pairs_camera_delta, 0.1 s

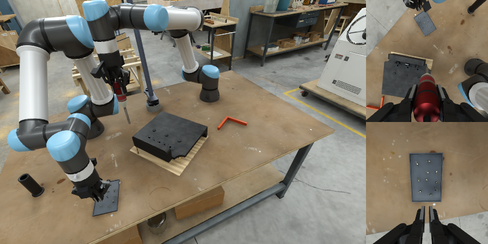R -317 276 676, 5 78 63, 98 -16 13, 8. L -261 -137 739, 5 79 61, -93 -19 31, 37. Camera 724, -5 -78 -63

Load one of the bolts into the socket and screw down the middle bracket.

R: position x=+0 y=+0 z=+1 rotation rx=-0.3 ry=-0.3 rz=-0.4 grip=+1 | L: position x=+0 y=-1 z=-1 rotation rx=-0.1 ry=+0.0 rz=+0.0 grip=-10
